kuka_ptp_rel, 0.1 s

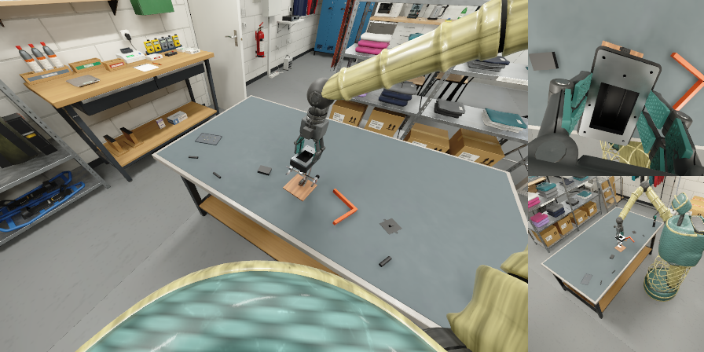R joints 137 29 37 112 -56 -57 -88, 681 -140 220, 0 0 -100, -62 -78 0, 69. Torso joints 591. Base. Head 3 48. Camera 129 4 678, 67 4 -74, 6 -100 0

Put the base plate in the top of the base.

PTP_REL {A1 -0.04, A2 0.01, A3 0.04, A4 -0.03, A5 0.06, A6 0.00, A7 -0.03}
GRIP(62.9)
